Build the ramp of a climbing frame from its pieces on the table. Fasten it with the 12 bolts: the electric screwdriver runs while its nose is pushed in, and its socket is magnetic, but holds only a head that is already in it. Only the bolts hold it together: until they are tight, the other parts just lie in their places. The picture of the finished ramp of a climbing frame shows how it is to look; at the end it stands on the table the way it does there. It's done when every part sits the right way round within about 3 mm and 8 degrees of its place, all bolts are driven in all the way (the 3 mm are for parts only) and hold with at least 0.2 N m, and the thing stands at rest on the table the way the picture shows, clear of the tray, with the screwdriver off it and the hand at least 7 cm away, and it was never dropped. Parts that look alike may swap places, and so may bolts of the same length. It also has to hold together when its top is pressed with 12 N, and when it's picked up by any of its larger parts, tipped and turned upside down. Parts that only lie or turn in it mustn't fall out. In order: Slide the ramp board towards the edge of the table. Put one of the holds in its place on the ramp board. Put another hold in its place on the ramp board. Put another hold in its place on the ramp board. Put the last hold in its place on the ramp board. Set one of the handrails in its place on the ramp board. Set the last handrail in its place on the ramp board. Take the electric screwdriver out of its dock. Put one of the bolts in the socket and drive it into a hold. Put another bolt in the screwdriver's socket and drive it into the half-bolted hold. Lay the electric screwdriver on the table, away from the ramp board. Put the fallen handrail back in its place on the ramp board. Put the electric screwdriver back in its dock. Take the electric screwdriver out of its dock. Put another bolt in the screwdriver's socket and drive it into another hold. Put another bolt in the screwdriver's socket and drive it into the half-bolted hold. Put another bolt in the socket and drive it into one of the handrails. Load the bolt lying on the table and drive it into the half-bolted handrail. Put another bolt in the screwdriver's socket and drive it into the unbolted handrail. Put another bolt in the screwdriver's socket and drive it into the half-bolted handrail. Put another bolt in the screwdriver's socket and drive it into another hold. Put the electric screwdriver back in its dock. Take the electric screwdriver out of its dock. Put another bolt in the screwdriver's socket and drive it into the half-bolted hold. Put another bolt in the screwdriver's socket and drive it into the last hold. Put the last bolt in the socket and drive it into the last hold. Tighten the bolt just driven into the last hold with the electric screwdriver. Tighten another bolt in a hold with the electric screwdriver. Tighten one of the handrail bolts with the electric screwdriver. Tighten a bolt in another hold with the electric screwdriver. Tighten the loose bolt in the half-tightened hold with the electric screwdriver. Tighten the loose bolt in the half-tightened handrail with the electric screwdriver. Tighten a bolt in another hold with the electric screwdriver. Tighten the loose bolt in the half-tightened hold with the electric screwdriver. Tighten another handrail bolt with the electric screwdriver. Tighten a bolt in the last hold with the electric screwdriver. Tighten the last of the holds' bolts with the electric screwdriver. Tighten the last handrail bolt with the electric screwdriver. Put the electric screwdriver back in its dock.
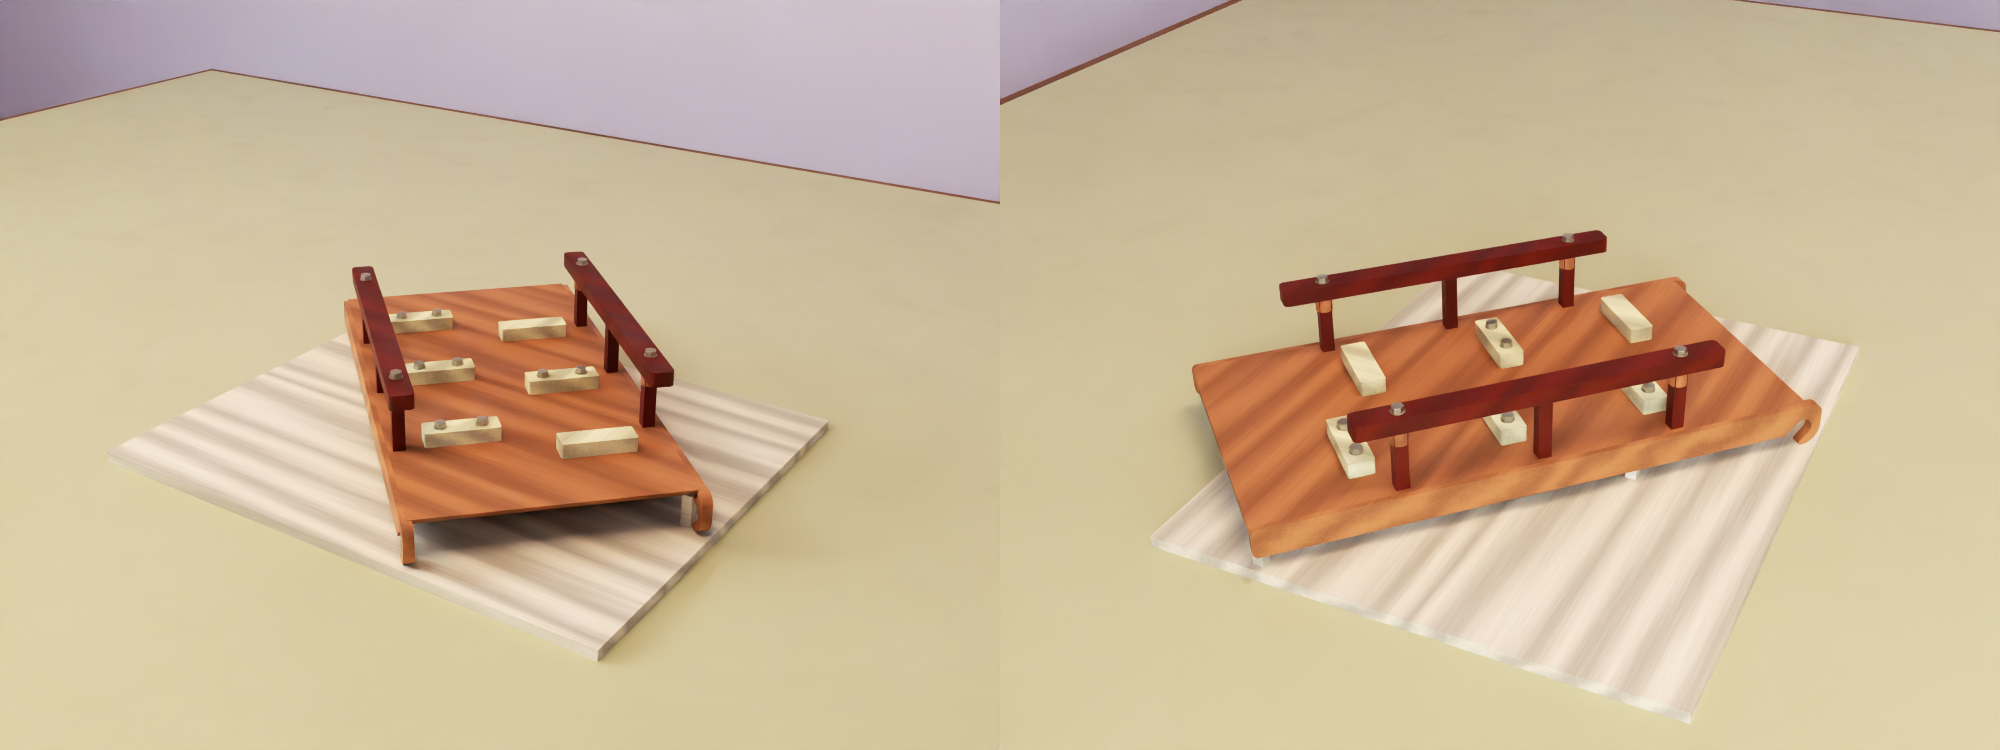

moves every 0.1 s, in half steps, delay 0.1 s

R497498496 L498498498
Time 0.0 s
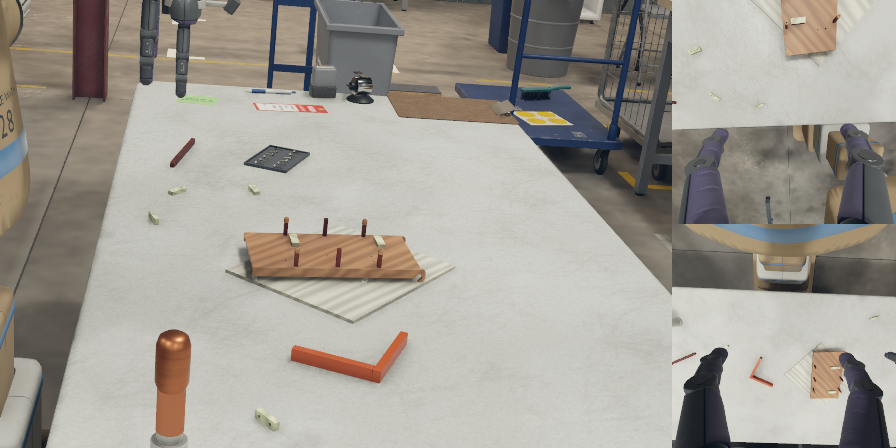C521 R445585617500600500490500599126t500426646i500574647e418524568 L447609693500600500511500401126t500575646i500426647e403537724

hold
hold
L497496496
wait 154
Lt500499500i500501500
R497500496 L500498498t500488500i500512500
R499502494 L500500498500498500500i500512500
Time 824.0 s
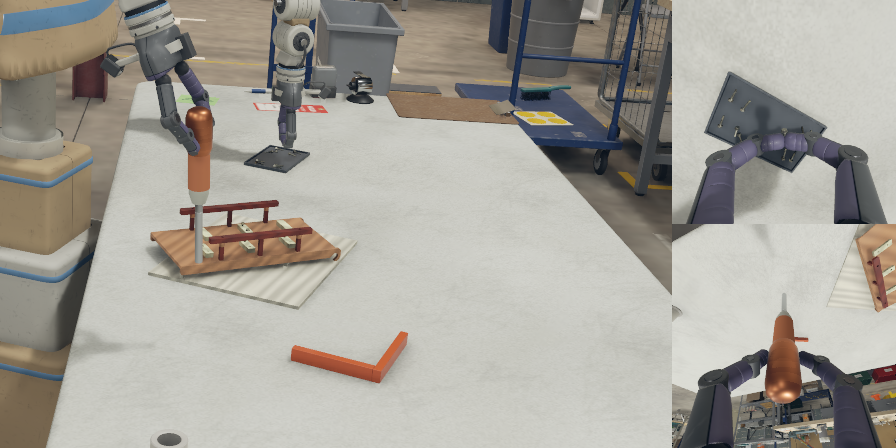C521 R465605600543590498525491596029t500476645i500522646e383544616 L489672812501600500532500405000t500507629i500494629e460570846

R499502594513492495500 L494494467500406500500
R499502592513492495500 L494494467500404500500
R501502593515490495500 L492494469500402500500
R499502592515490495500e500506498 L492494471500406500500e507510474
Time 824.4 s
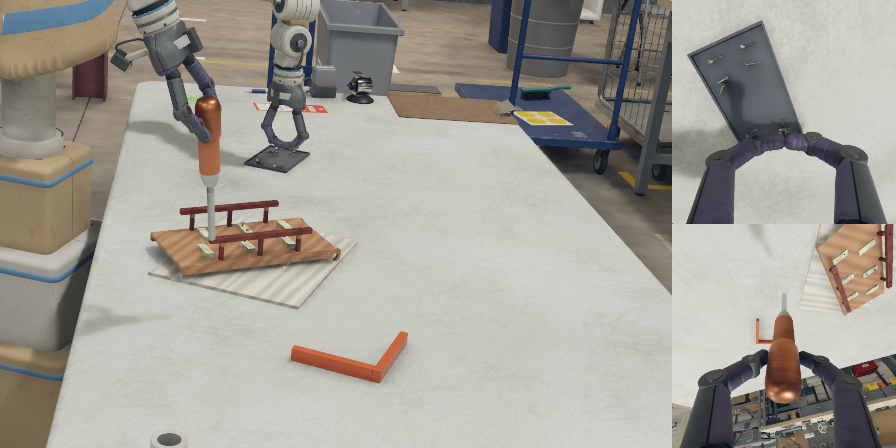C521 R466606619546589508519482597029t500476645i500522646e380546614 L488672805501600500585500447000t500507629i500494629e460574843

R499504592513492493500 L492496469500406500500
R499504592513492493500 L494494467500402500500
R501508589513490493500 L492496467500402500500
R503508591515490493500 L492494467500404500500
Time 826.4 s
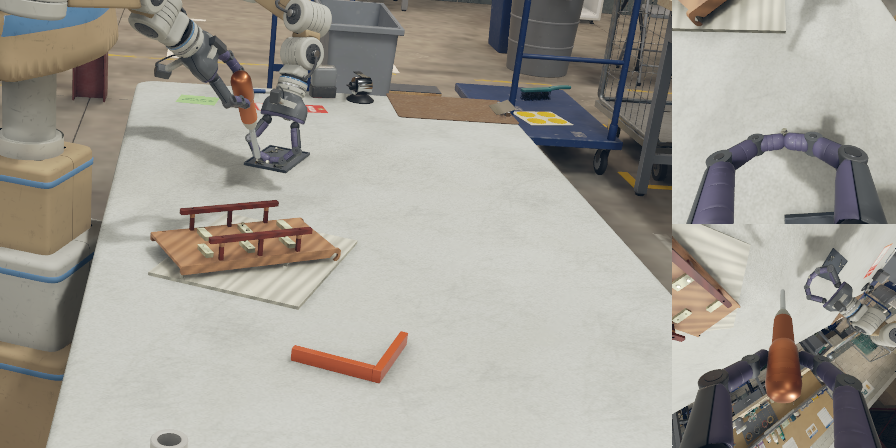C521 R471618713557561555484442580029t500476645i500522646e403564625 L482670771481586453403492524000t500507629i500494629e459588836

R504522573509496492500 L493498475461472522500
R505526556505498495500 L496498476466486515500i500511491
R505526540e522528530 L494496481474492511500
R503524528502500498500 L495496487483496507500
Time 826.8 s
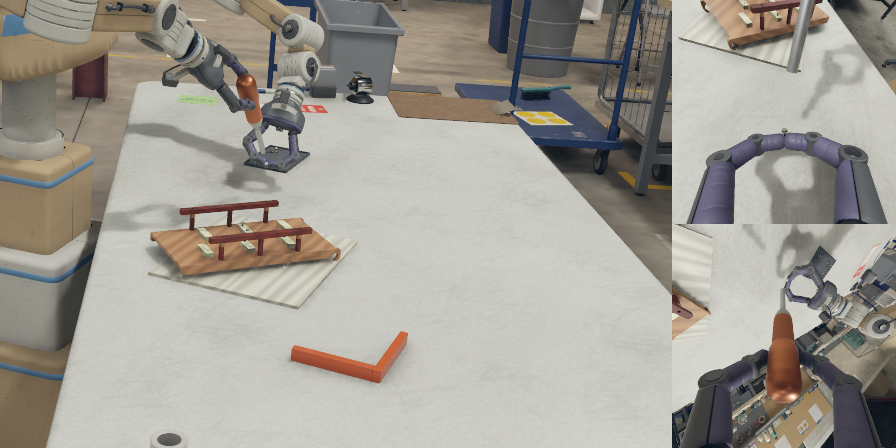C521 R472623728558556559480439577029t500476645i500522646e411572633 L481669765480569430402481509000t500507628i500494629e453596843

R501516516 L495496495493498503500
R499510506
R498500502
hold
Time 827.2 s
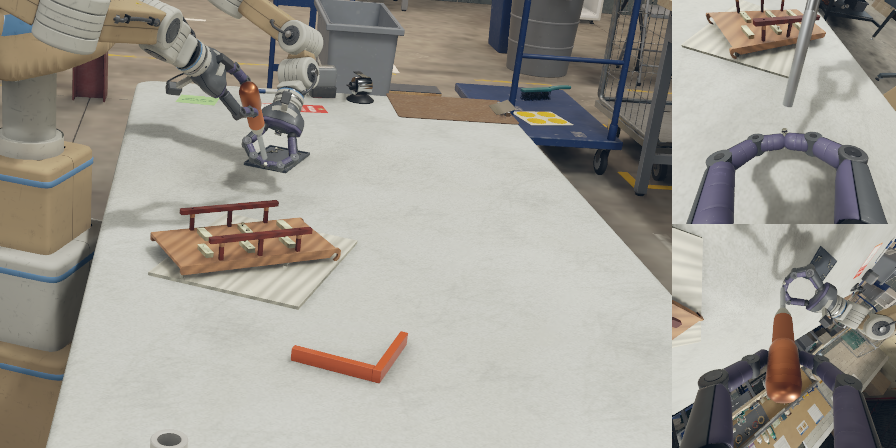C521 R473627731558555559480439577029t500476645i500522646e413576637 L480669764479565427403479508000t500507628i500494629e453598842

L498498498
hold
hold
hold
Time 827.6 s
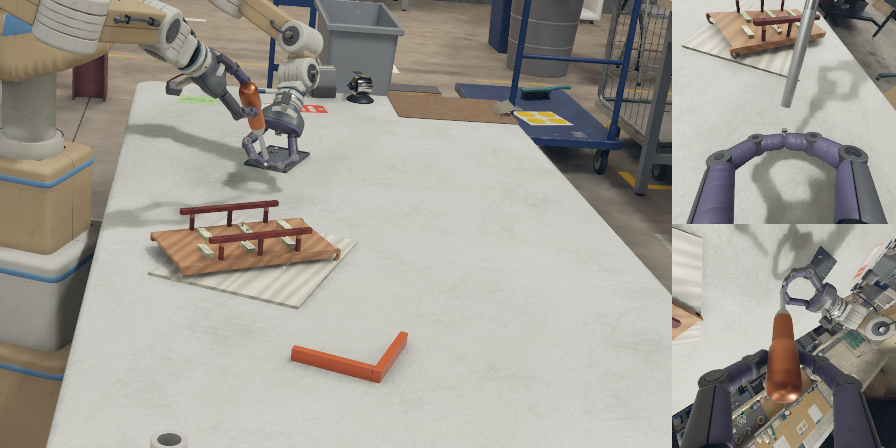C521 R473627731558555560480439577029t500476645i500522646e413576637 L480669764480565426403479509000t500507628i500494629e453598842

hold
hold
hold
hold
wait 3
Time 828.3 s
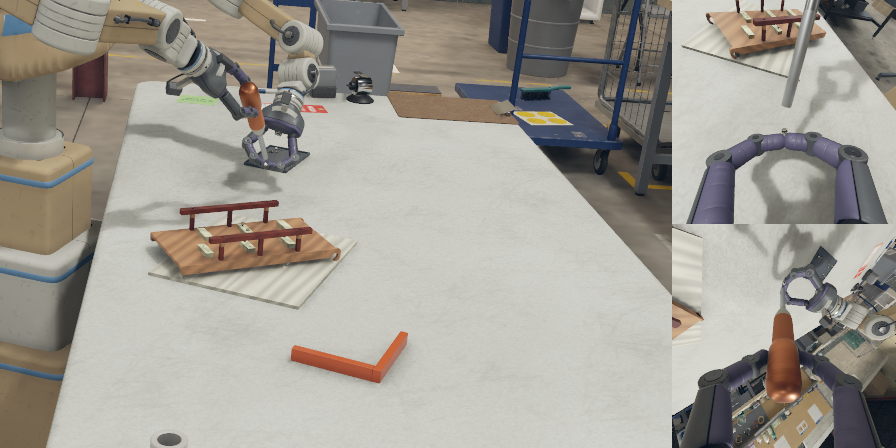C521 R473627731558555559480439577029t500476645i500522646e413576637 L481669764480565427403479509000t500507629i500494629e453598842

hold
hold
hold
Lt500495498
hold
hold
hold
hold
hold
hold
hold
hold
hold
hold
hold
hold
hold
hold
hold
hold
hold
hold
hold
Li500512490
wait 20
Lt500496498
hold
hold
hold
hold
hold
hold
hold
hold
hold
hold
hold
hold
hold
hold
hold
hold
hold
hold
L497492496i500512489
L498486490
L499482484
L498480480
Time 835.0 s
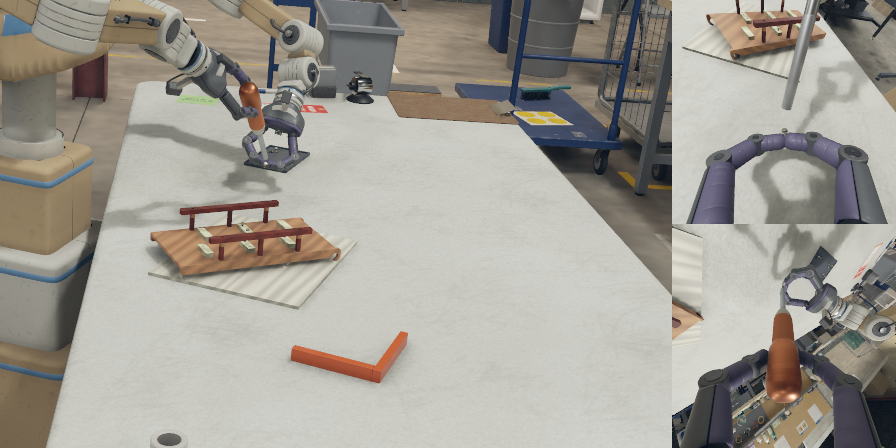C521 R473627731558555559480439577029t500476645i500522646e413576637 L481669764480565427403479508000t500508629i500494629e453597842

L497482484
L498484490
L497488494t500496499
L495490495
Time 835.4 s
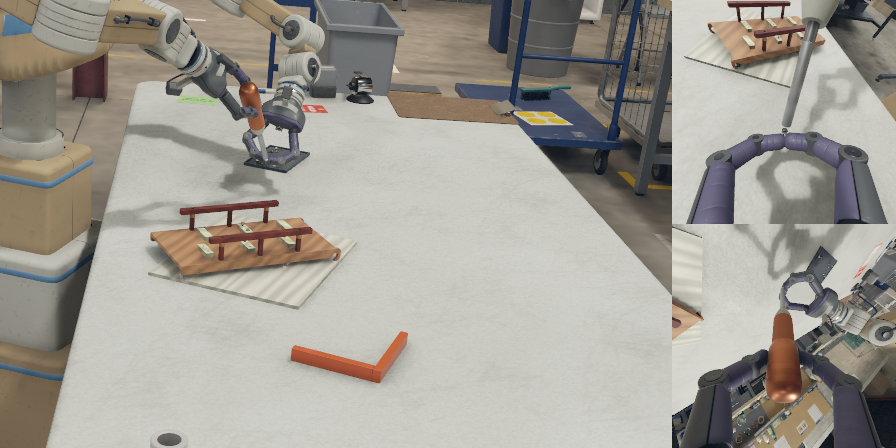C521 R473627731558555559480439577029t500476645i500522646e413576637 L481665760480565427403479508000t500508629i500494629e454597841

hold
Lt500492495i500509495
L498498498
L498496498
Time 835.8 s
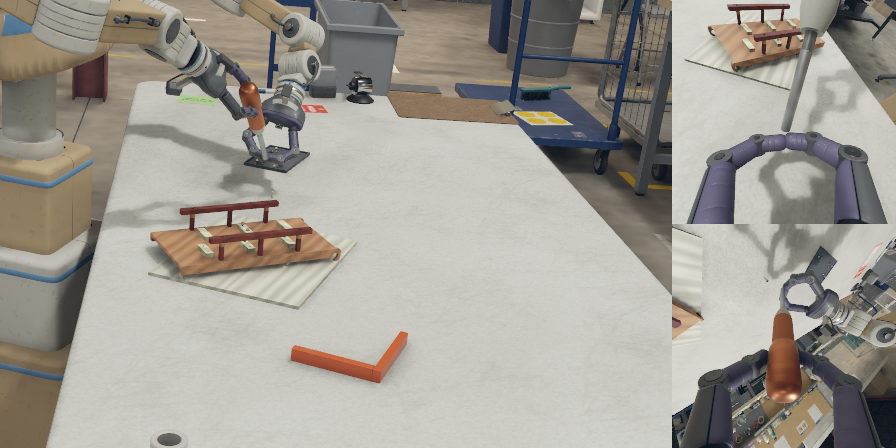C521 R473627731558555559480439577029t500476645i500522646e413576637 L481664760480565427403479508000t500507629i500496627e454597841

Lt500494497i500510494
L496496501i500511494
hold
Lt500493496
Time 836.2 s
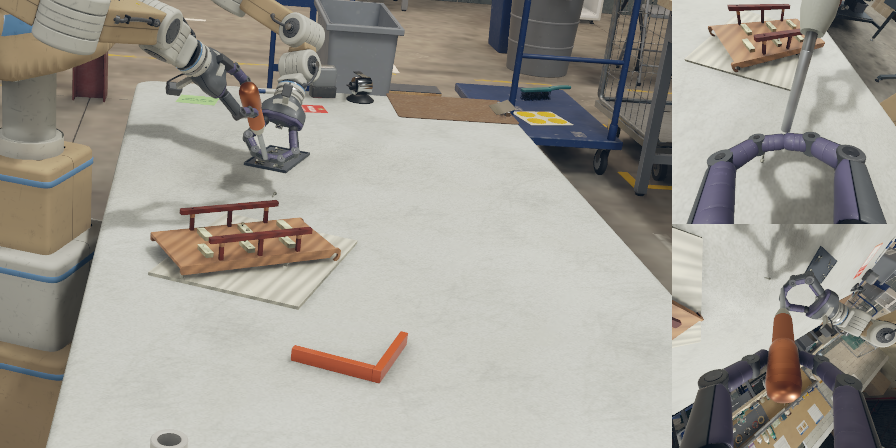C521 R473627731558555559480439577029t500476645i500522646e413576637 L481664759480565427403479509000t500506628i500495628e454597841

Li500511493
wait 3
L498500500
L499502504
L500506508
L500506508
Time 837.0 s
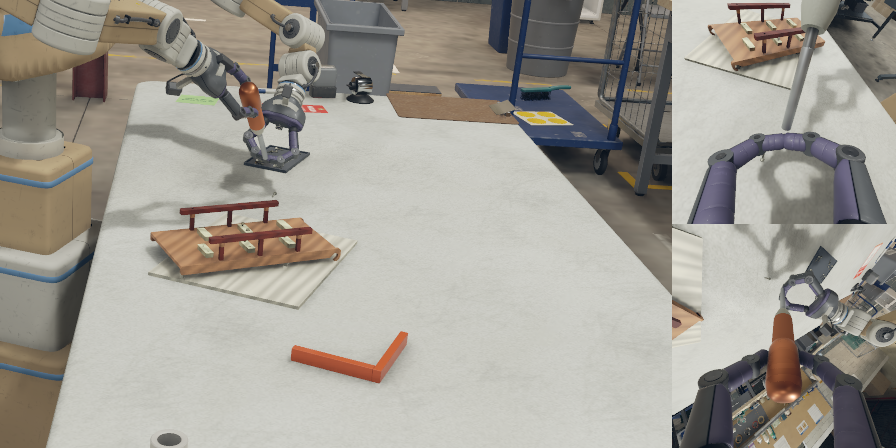C521 R473627731558555559480439577029t500476645i500522646e413576637 L481665760480565427403479509000t500506629i500496629e454597841

L499506506
L499504504
hold
hold
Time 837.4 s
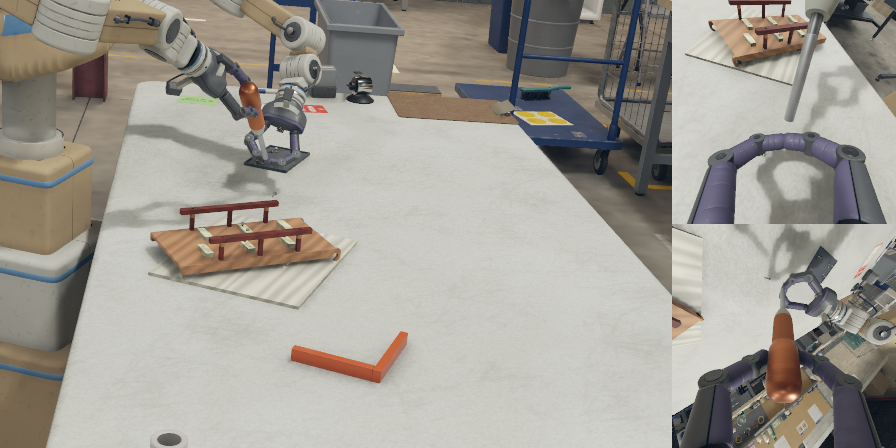C521 R473627731558555559480439577029t500476645i500522646e413576637 L481666761480565426403479509000t500506629i500496629e454597841

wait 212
R498494498 Lt500494496i500510494
R495492495 Lt500499499i500503498
R493482485500500500500 Lt500505501i500495501
R492466471498500500500 Lt500507502i500492502
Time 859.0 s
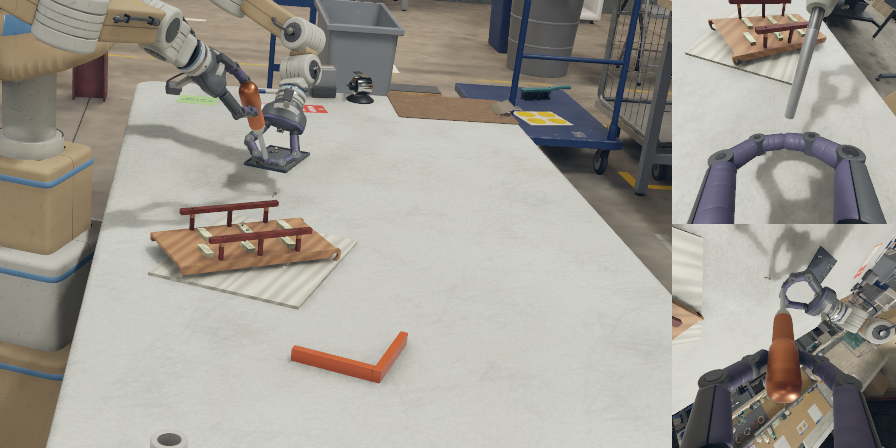C521 R473626730558556559480439577029t500476645i500522646e413576637 L481667762480565427403479509000t500506629i500496629e454597841

R492454457494498501500 Lt500506501
R489450441488496500500 Li500495501
R489454433482496501500
R490456427476494503500
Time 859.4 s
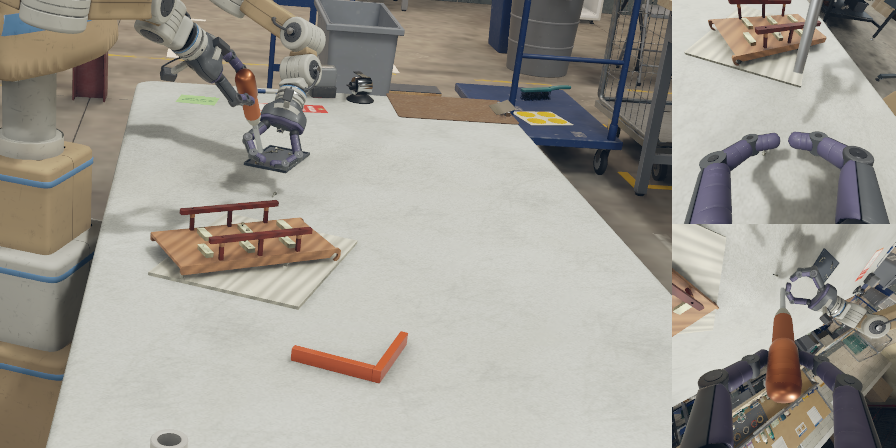C521 R471618721557559557479444580029t500476645i500522646e409569631 L481667762480565426403479509008t500513630i500488631e454597841

R492460426474494503500 L496498499500502498500
R494464428474494505500e479438488 L496496499501504496500
R494464428472492505500 L498496498501512485500
R495466430472492505500 L500498500503524471500
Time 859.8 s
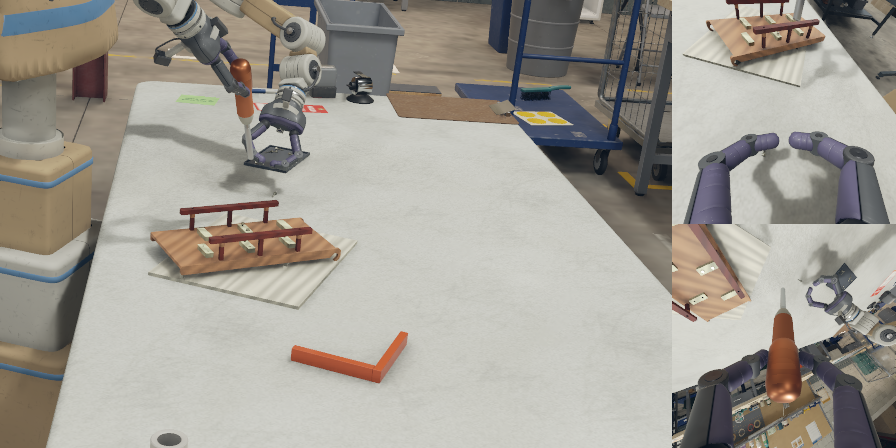C521 R470611706553570548476458588029t500476645i500522646e404556627 L481667761479565427402481510009t500513630i500487631e454597841

R495470432472492505500 L502500500502538457500
R496472434473494507500 L502502498504548446500
R497472431473494507500 L500502498505556442500
R498474433473492507500 L500504500505560442500
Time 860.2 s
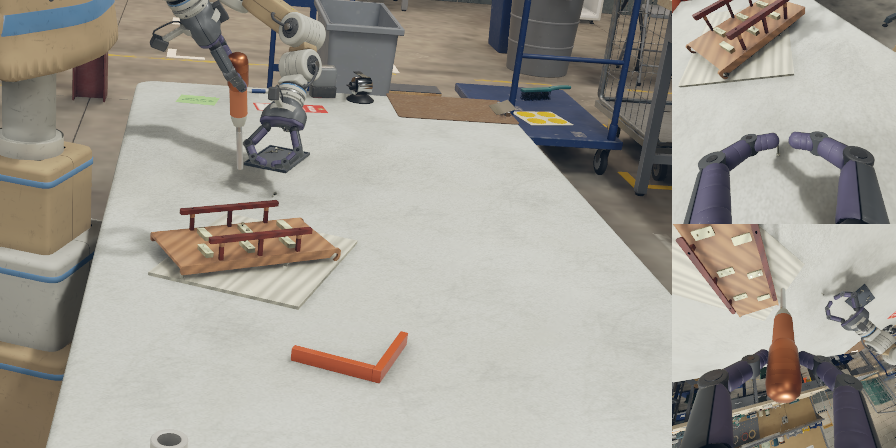C521 R469606691548580536473474593029t500476645i500522646e400547625 L482668761482573434408511538009t500513630i500487631e455594840

R496476434473492507500 L502502500506564444500
R496478434471492508500 L502502498508566446500
R495482440473492507500e501464516 L502502498508568448500
R497486450477494506500 L502504498509568451500
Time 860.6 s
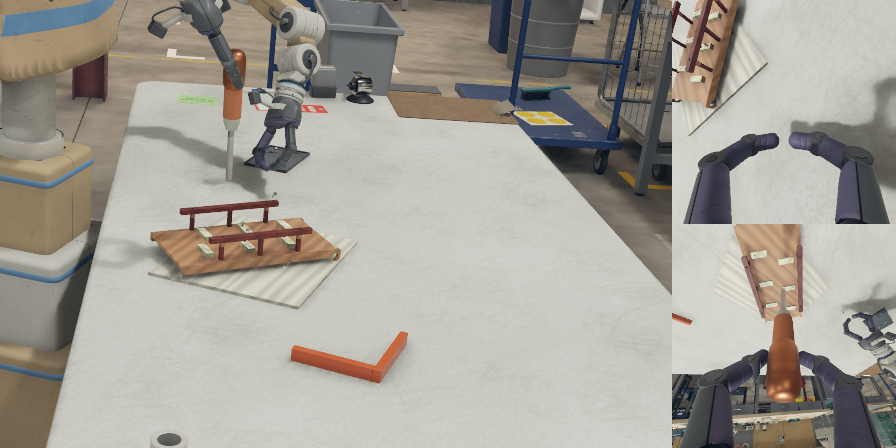C521 R469602677542588523468490594029t500476645i500522646e398540626 L483669761485582445445539574009t500513630i500487631e459589837

R497490464485496505500 L502502498509570453500
R496494480491498504500 L500502498510572455500e519468462
R497496493 L500502500511572459500
L502502500511574461500
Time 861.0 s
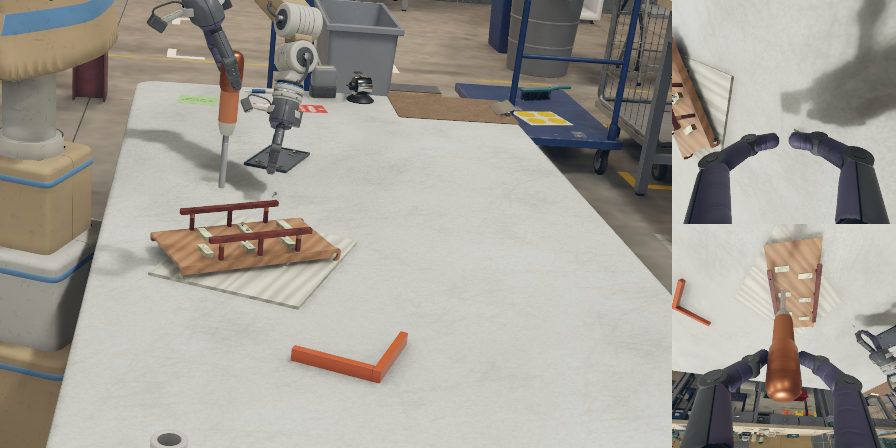C521 R468601671538591516466498594029t500476645i500522646e398536628 L484671761488590457502543590009t500513630i500487631e462583831

L502504500512576465500
L500504500512576467500
L500504498515576471500
L500504498515578473500
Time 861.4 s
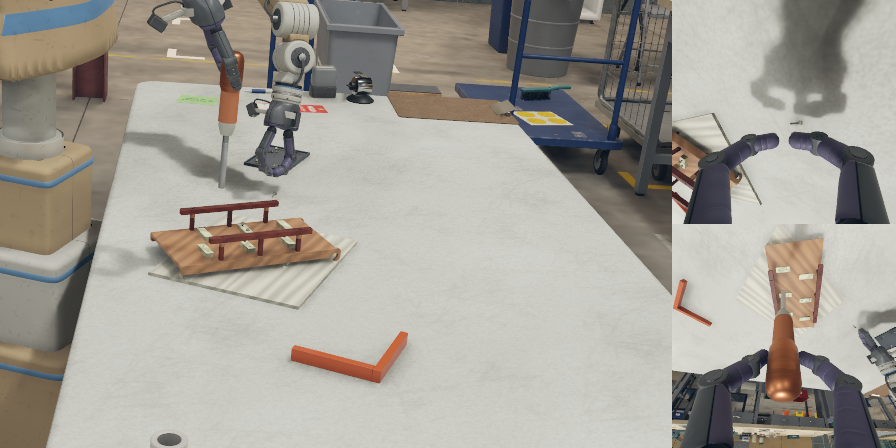C521 R468601670538591515466498594029t500476645i500522646e398536628 L485672761491595471558529576009t500513630i500487631e464578823

L502504498516580475500
L502502498516580477500e502474436
L502502498517582481500
L500502500517580484500
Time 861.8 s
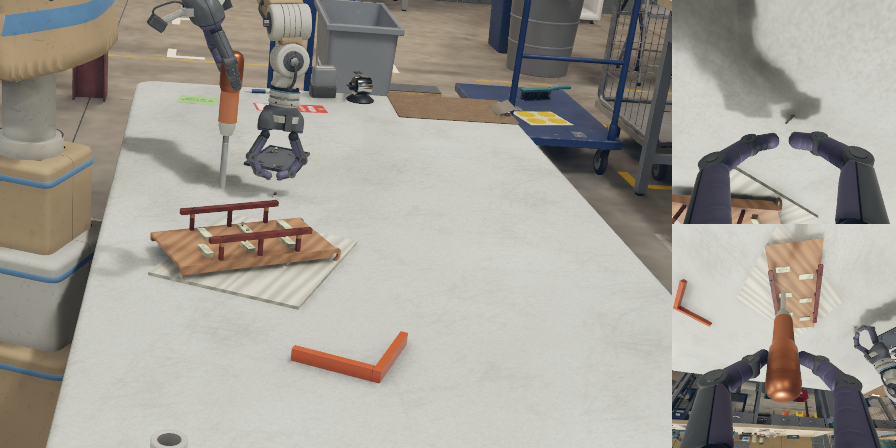C521 R468602670538591515466498594029t500476645i500522646e398536628 L486674761495599485594509534009t500513630i500487631e465573812

L502502500516576489500
L502502500515566491500e490502447
L500502500511548494500
L496500501507528497500e494514481
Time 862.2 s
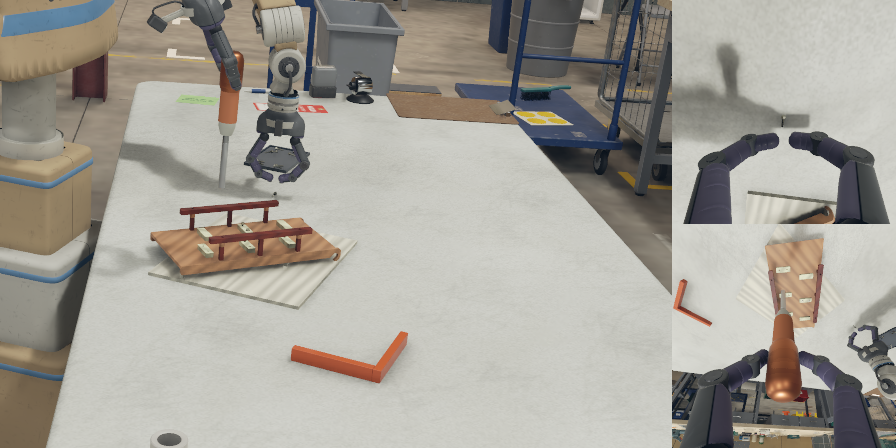C521 R468601670538591515466498594029t500476645i500522646e398536628 L487675760499600498599501485009t500513630i500487631e464570801

L496498503504512497500
hold
hold
hold
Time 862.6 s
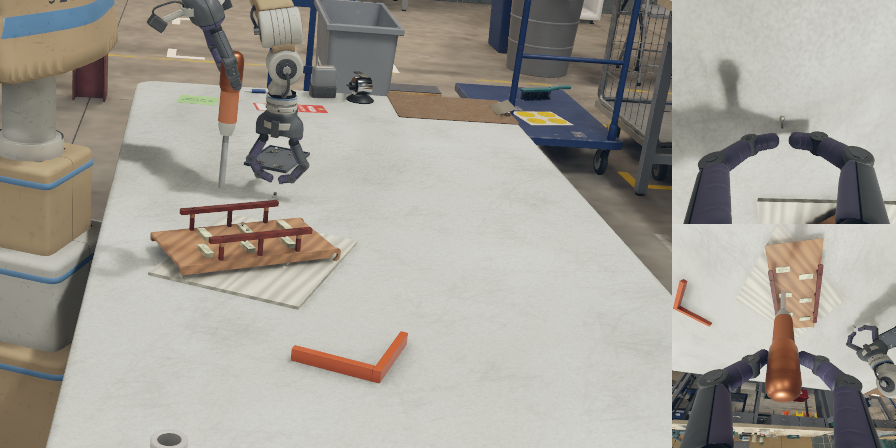C521 R468601670538591515466498594029t500476645i500522646e398536629 L487675760500600500597500476009t500513630i500487631e464572799

hold
hold
hold
hold
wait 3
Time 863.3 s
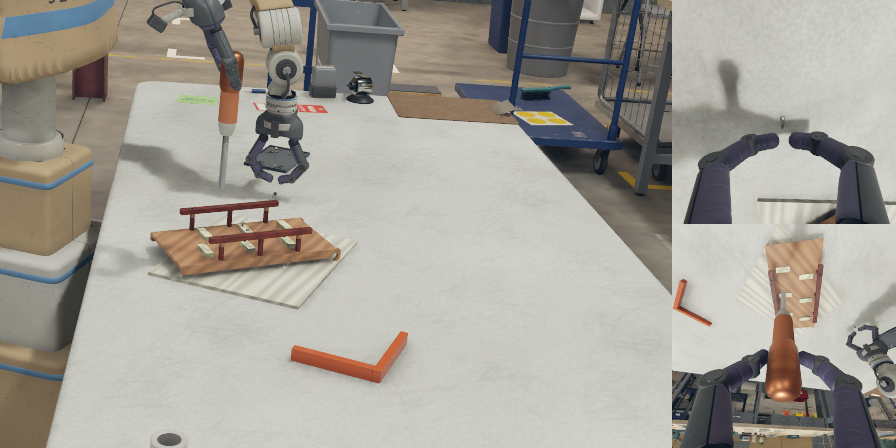C521 R468601670538591515466498594029t500476645i500522646e398536628 L487675760500600500597500476009t500513630i500487631e464572799

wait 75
L496502503
L496510503
L497520505
L495526505
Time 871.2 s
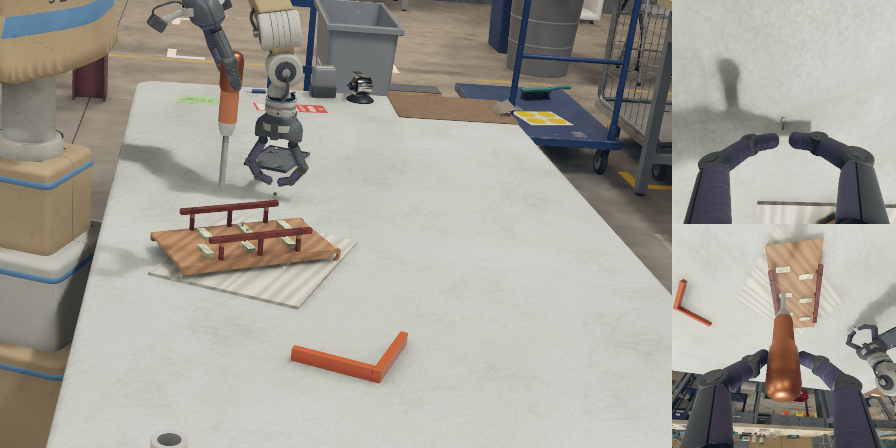C521 R468601670538591515466498594029t500476645i500522646e398536629 L486677760500600500597500476009t500513630i500487631e463572799

L495528505
L494524503
L498516502
L498508502
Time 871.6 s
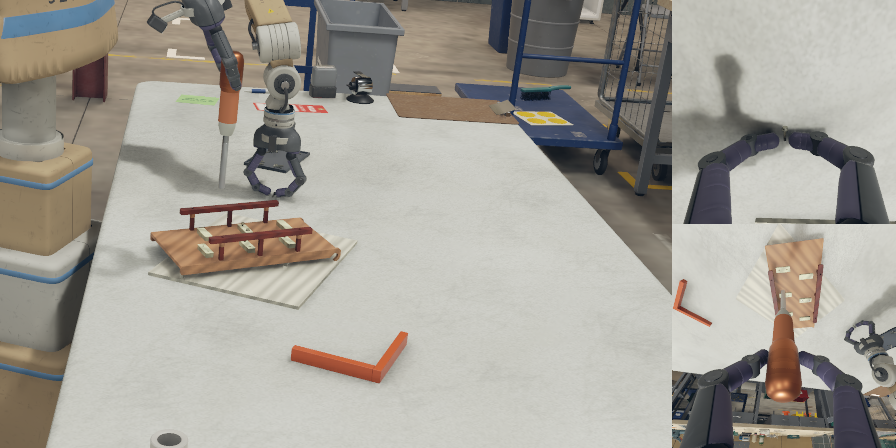C521 R468601670538591515466498594029t500476645i500522646e398536629 L486682761500600500597500476009t500513630i500487631e463577797

L498504502t500499500i500501500
L496504503
L496504503t500497500i500503499
Lt500496499i500506498
Lt500495498i500508496
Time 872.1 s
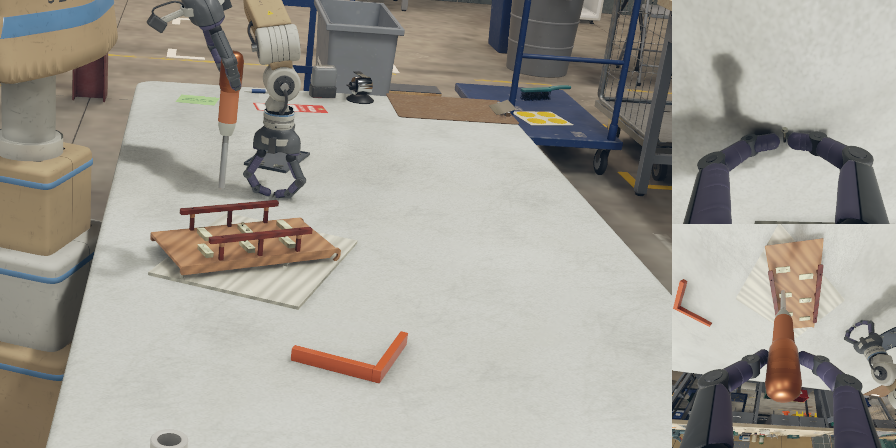C521 R468601670538591515466498594029t500476645i500522646e398536629 L486683761500600500597500476007t500511629i500488629e462578797

Li500506497
Lt500496499i500506498
L496502503t500499501i500503500
Rt500523491 Lt500496499i500506498
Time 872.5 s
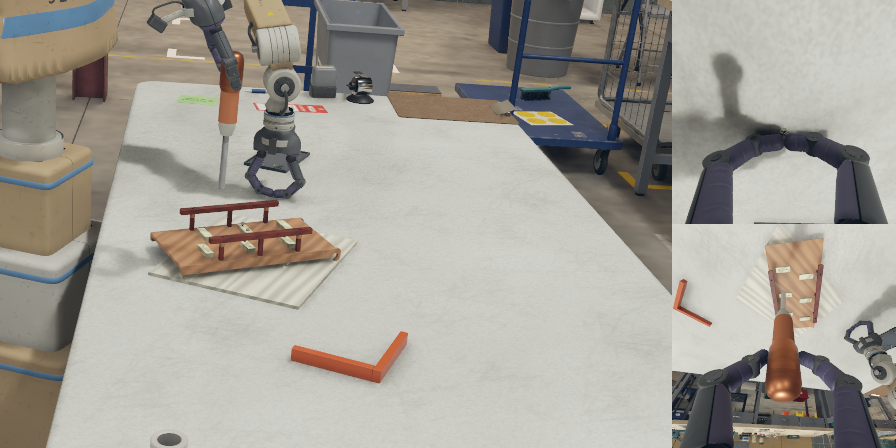C521 R468602670538591515466498594029t500476645i500522646e398536629 L486683761500600500597500476000t500508627i500493627e462578797

L496504503t500495498i500509496
R498496502 Li500509495
Lt500494498i500510495
hold
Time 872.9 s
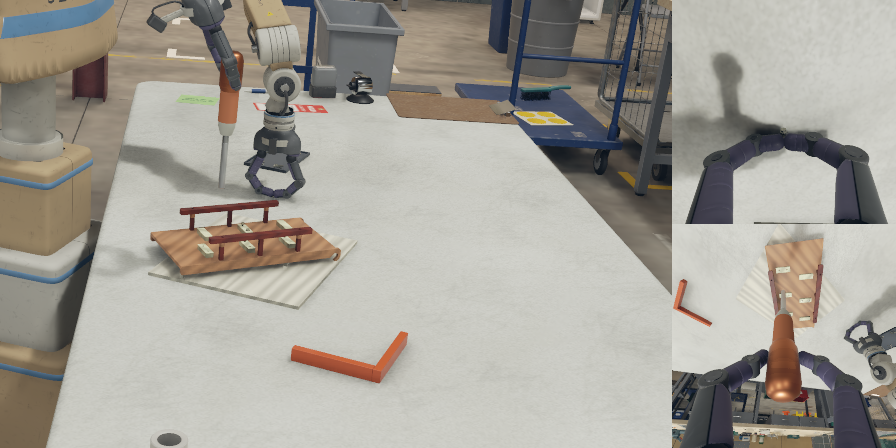C521 R468601670538591515466498594029t500476645i500522646e398536629 L486683761500600500597500476000t500508627i500493628e462578797

hold
hold
L496500503
L496494503
L494490503t500494497
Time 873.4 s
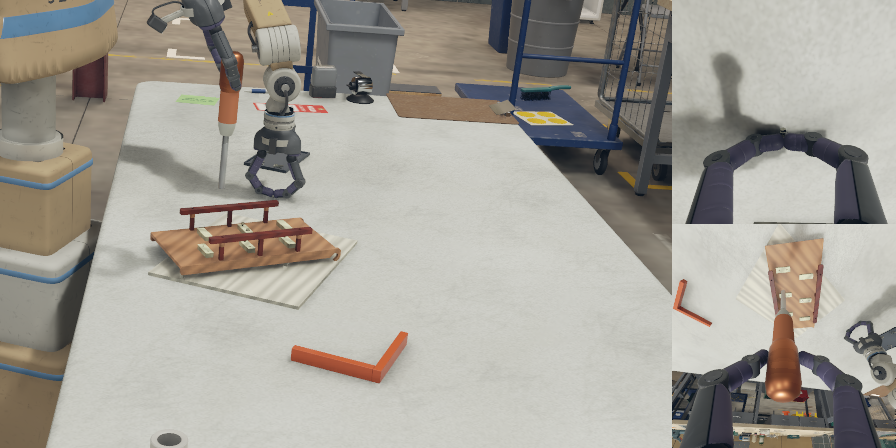C521 R468602670538591515466498594029t500476645i500522646e398536629 L486683761500600500597500476000t500507628i500493628e462578797

L494486503i500510493
L496486503
L498480502500496500500
L498470500500490500500
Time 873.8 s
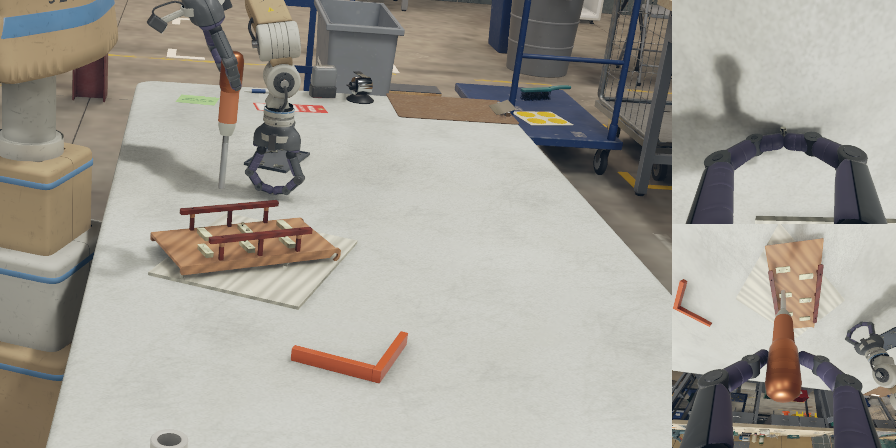C521 R468601670538591515466498594029t500476645i500522646e398536628 L486681761500600500597500476000t500507628i500493629e463576798

L496462501500472500500
L494464503500446500500
L494470503500424500500
R497496505 L495480505500410500500
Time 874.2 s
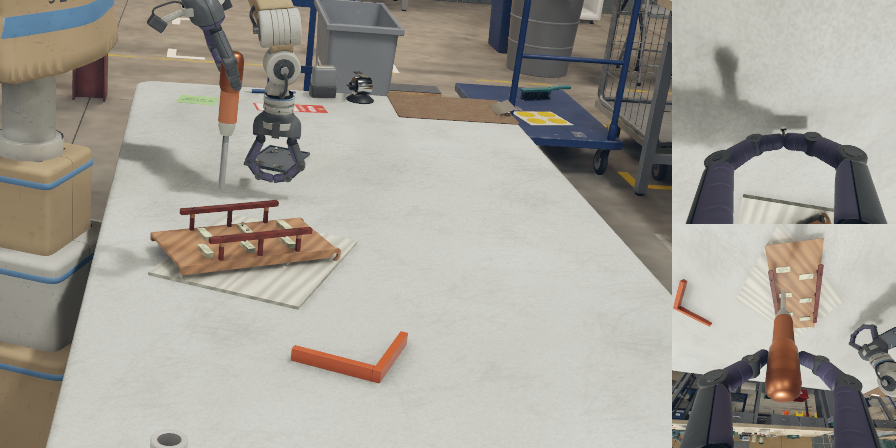C521 R468601670538591515466498594029t500476645i500522646e398536628 L486674761500600500600500504000t500507628i500493629e464573800

R496498513504502497500 L493488505500404502500
R497498525509504496500 L491490506500400502500i500511493
R499502539515504495500 L491492506500400500500
R500504553521506492500 L493492505500402500500e497512505
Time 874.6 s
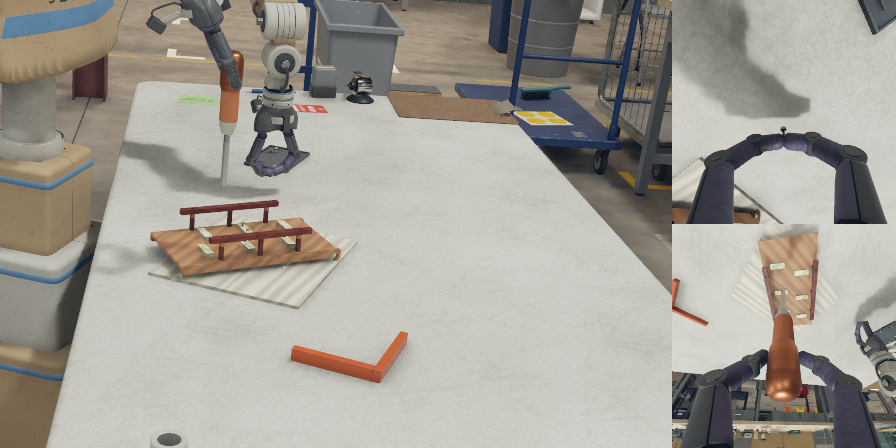C521 R468602673540590518468495595029t500476645i500522646e398537628 L485672761500600500575500566000t500507628i500493629e464576803

R498510564525508491500 L493494505500398502500
R499512567527508491500 L494492503501400504500
R499518569529508492500 L493496503500400508500
R502518573529508492500 L495494505497394517500e500502500
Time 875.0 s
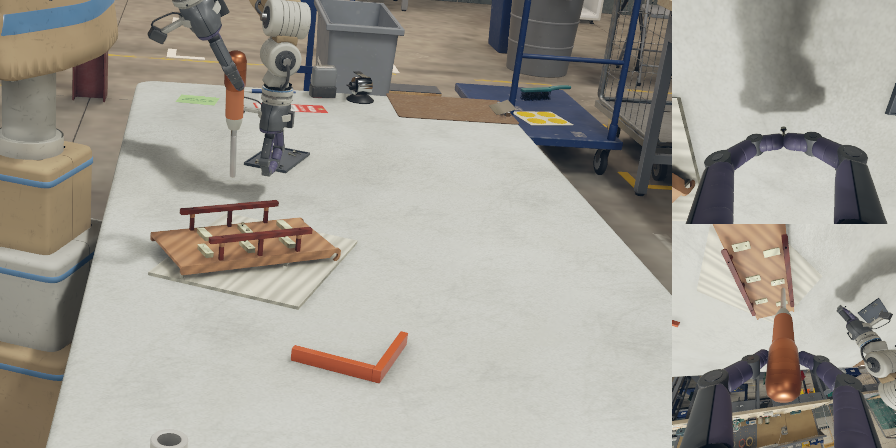C521 R469605686546583531472480594029t500476645i500522646e399542626 L484671762498600500513500599000t500507628i500493629e464579805

R501518571527508493500 L495494507493394526500e503494507
R502520573529508494500 L495492507488388533500e505498528
R501522571529508494500e517546505 L494494509481388538500
R501524571529508494500 L492494510473388538500
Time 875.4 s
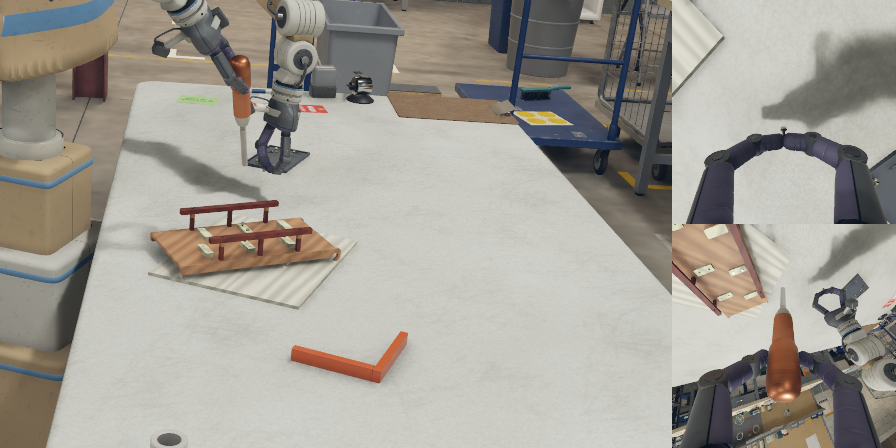C521 R470610701552573544477463590029t500476645i500522646e402551626 L482671762484598487440501580000t500507628i500493629e464579809

R500526573529508494500 L492494510468396535500
R500532575529508494500 L492496512463406531500
R502532573526506495500 L492496510460428528500
R502534567522504498500 L493496507460454526500
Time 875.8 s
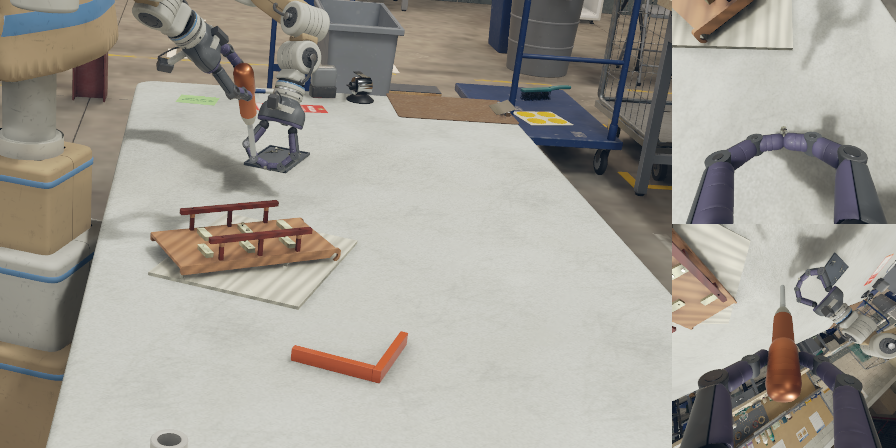C521 R471616716557562554480446582029t500476645i500522646e406562628 L481670763482586453403492522000t500507628i500493629e460589831

R503534557518504499500e519554527 L495498505461474522500
R505534546512502498500 L494498503465486517500
R504530534 L494498503474492511500
R503526524 L494496503483496507500
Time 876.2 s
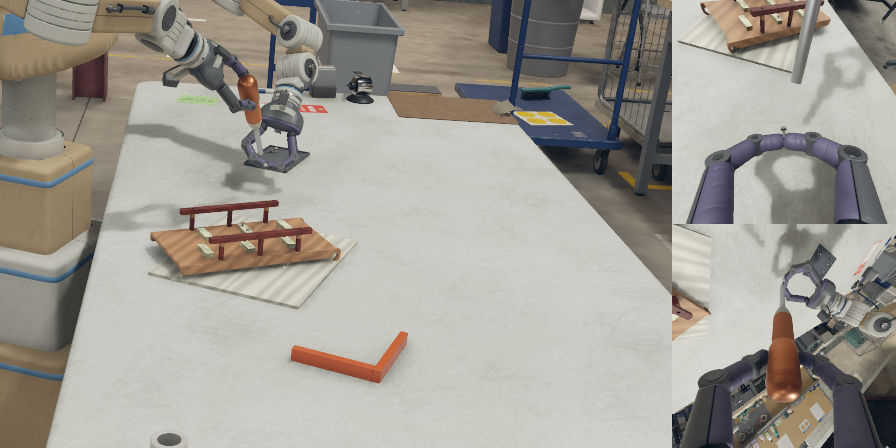C521 R472623728559556559481438577029t500476645i500522646e411573634 L480669763481569430402481508000t500507628i500494629e453596842

R499514515502500500500
R499506504
hold
hold
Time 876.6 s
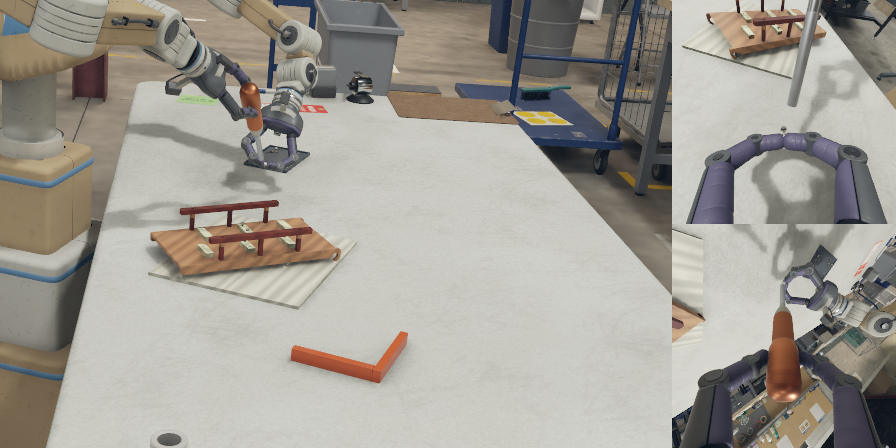C521 R473627730559555559481438576029t500476645i500522646e412577637 L480669764480565426402479508000t500507628i500494629e452598843

R496496501
hold
hold
hold
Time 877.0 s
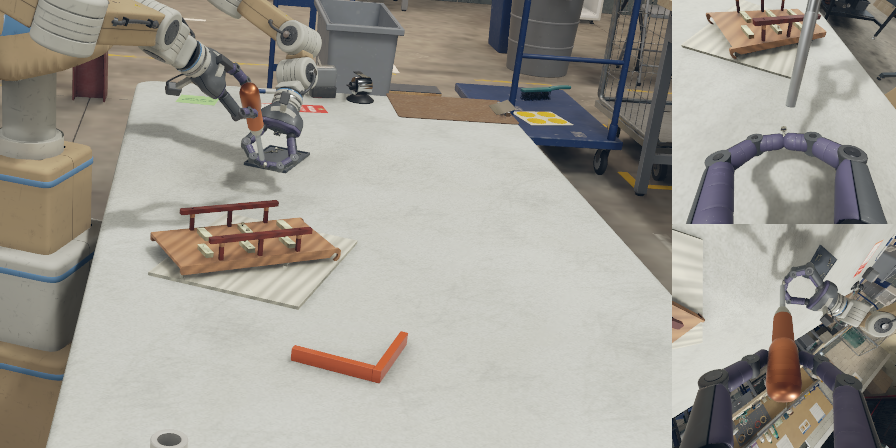C521 R473627730559555559481438576029t500476645i500522646e412577637 L480669764480565426402479508000t500507628i500494629e452598843

hold
hold
hold
hold
hold
hold
hold
hold
Li500511492
hold
hold
Lt500495497
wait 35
L495494493t500495498
L494490489
L493484483
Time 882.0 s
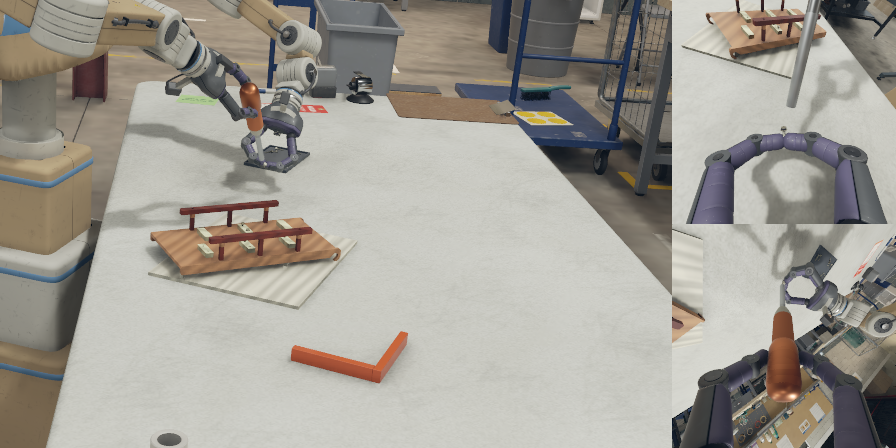C521 R473627730559555559481438576029t500476645i500522646e412577637 L480669763480565427402479508000t500507628i500494629e452598843

L491482483i500511491
L491484485
L494488491
L497488494
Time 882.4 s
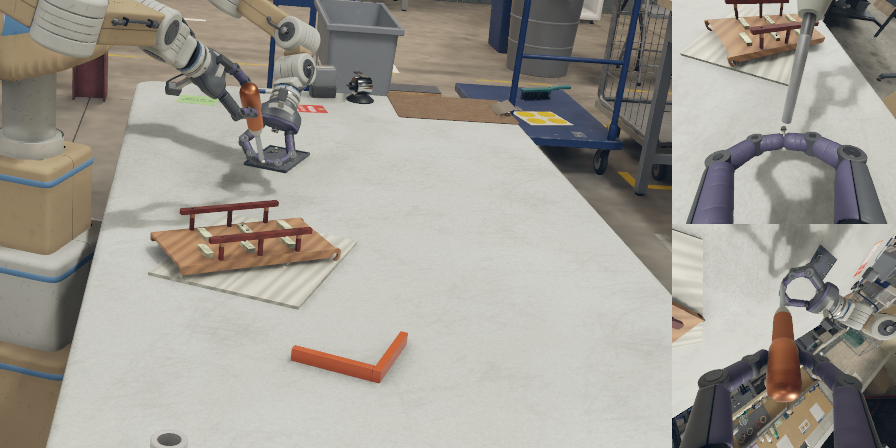C521 R473627730559555559481438576029t500476645i500522646e412577637 L479667761480565427402479508000t500507628i500494629e452598843

L495488495
L495492497
hold
hold
